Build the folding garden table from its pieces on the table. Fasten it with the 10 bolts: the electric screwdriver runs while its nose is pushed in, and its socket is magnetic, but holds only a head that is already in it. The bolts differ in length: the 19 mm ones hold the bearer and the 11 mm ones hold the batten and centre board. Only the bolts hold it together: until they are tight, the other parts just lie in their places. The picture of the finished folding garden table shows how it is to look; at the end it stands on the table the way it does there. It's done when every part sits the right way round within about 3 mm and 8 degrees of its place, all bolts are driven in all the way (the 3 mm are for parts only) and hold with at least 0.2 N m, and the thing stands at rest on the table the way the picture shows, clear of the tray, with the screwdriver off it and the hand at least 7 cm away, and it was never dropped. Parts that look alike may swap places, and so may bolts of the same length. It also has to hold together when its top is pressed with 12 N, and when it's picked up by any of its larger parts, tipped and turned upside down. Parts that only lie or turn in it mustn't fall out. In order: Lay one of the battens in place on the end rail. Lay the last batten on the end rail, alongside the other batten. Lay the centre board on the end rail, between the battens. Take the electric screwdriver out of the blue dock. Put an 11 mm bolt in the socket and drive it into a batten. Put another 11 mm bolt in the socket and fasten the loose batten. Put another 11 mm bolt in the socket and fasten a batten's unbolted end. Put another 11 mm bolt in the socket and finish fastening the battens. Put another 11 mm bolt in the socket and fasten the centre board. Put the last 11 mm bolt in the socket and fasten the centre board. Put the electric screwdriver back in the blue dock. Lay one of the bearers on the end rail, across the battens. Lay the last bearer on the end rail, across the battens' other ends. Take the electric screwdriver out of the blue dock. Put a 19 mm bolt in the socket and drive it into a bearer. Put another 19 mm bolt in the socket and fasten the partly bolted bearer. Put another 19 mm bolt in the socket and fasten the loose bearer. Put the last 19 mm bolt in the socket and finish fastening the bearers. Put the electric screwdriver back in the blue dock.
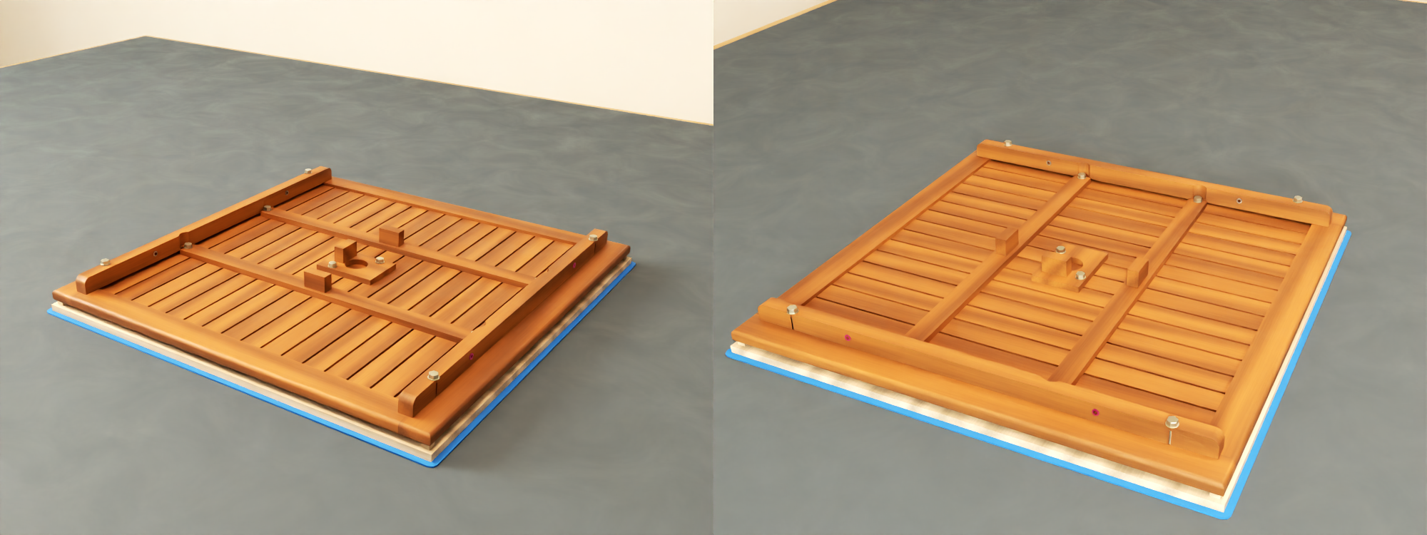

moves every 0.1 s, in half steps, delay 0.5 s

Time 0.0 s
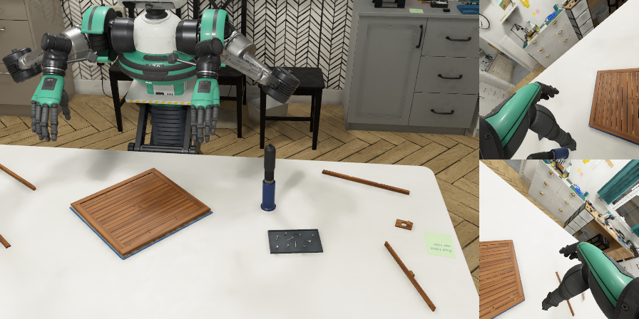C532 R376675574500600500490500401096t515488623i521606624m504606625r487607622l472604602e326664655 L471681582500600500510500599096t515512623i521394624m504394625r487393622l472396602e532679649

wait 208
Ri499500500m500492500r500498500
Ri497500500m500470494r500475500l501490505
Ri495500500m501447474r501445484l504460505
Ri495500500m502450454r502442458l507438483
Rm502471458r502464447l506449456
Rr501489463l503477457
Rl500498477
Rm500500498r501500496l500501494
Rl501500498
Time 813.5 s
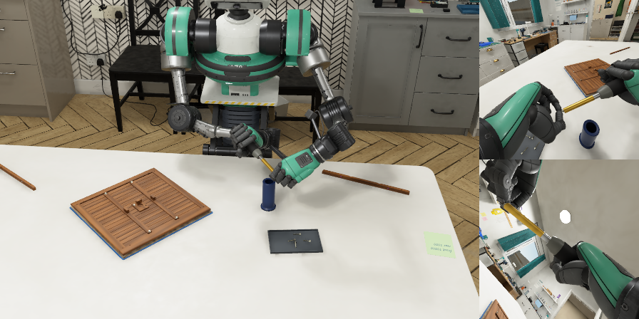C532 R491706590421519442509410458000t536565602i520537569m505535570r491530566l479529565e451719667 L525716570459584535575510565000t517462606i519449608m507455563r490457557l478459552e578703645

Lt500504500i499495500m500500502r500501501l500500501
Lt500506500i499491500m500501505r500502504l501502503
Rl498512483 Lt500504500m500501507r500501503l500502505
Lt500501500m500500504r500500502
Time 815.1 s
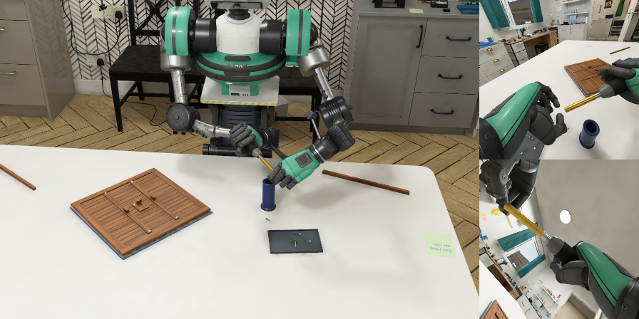C532 R491706591421519442509410458000t535565602i520537569m505535570r491530566l479529564e450718667 L526717570459584535575510565004t517467606i518439608m506457574r490460566l479461560e578703646

R469484489537510509500 L537448505472478492500
R472484489537510509500 L537448505472476492500
R470482488537508509500 L537448505475474491500
R470480488537506509500 L541450507477474492500
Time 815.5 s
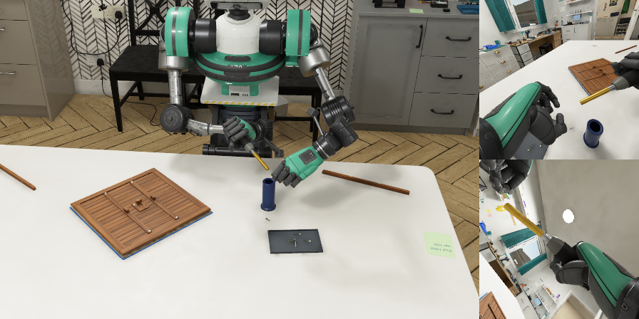C532 R486704595420521444510413452000t535565602i520537569m505535570r491530566l479529564e444720669 L528715568459586530573512567004t517467606i518439608m506457574r490460566l479461560e580703646

R467476488538504508500 L541450507479472491500
R462470489539500506500 L541454507481472492500
R457466489540498504500e483490486 L542456506483470489500
R454464487538496503500 L547460504489468488500
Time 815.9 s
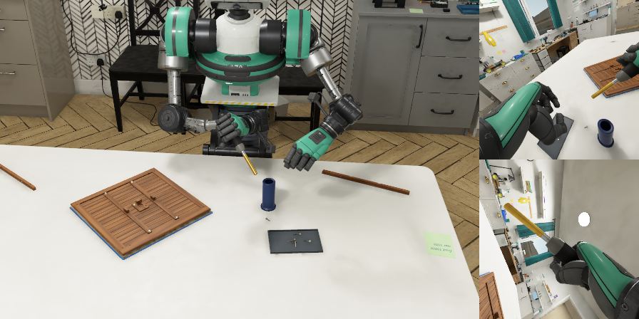C532 R478701594414528457512430430000t535565602i520537569m505535570r491530566l479529564e442720669 L536704568462592504562522575004t517467606i518439608m506457574r490460566l479461560e587705653

R452460486537492502500 L547464504492468487500
R451458487537488502500 L550468504494468487500
R447454487533482500500l500512483 L547472504500468486500
R442452486529478500500 L547472502503468485500
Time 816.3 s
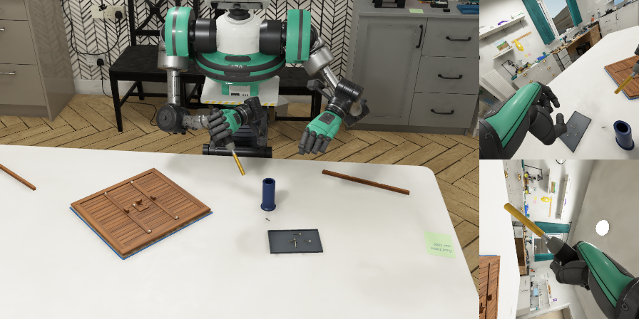C532 R471696591411533467515452414000t535565602i520538569m505535570r491530566l479529564e441719668 L545695569468593483548531582004t517467606i518439608m506457574r490460566l479461560e594706660

R436448485525474497500 L536480500504476486500
R436448485525472497500l499512483 L525486497502484489500
R430454483520468499500 L516492498502490494500
R424462482513466501500
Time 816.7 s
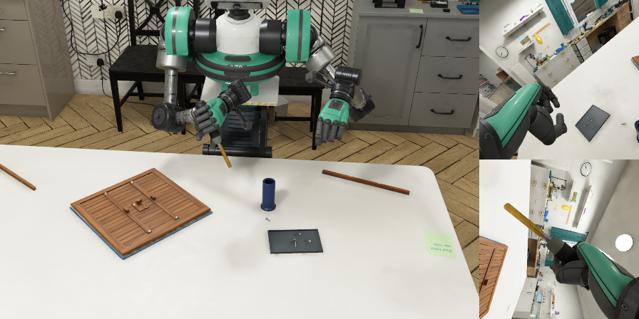C532 R461689589412538471521476405000t535565602i520538569m505535570r491530566l479529564e438717665 L555688569482594472531532590004t517467606i518439608m506457574r490460566l479461560e598704663

R418478480508468505500
R415498481504472512500t499505497
R418528480498482518500
R421552482492492523500l499512484
